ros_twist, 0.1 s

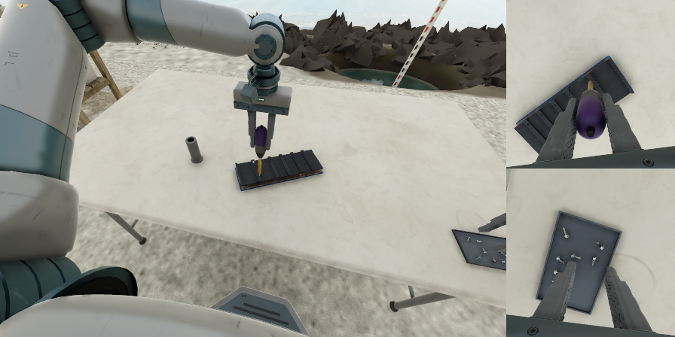R 478 -577 799, 0 1 -100, 98 22 0, 42. L 535 96 951, -1 0 -100, -1 100 0, 33. Base. Head 14 50. Camera 130 17 1333, 62 16 -77, 24 -97 0

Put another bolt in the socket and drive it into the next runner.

right_twist: {linear: {x: 0.010, y: 0.003, z: -0.020}, angular: {x: -0.07, y: -0.01, z: 0.09}}
right_gripper: {position: 0.008}
left_twist: {linear: {x: -0.015, y: 0.005, z: -0.007}, angular: {x: 0.03, y: -0.07, z: 0.00}}
left_gripper: {position: 0.000}
cmd_vel: {linear: {x: 0.000, y: 0.000}, angular: {z: 0.00}}
head: {pan: 0.00, tilt: 0.00}
